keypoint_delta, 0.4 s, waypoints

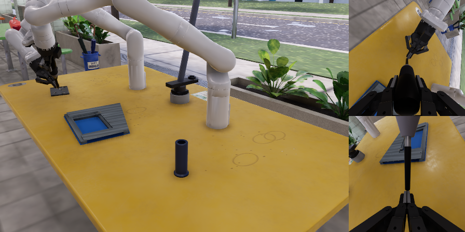R -589 429 1416, 66 67 -34, -69 36 -63, 0. L -533 296 1276, -20 75 63, 25 -59 77, 37. Camera 536, 0 39 92, 100 0 0

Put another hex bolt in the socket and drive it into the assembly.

R501501500510494509491504491 L500499500489522473508479529
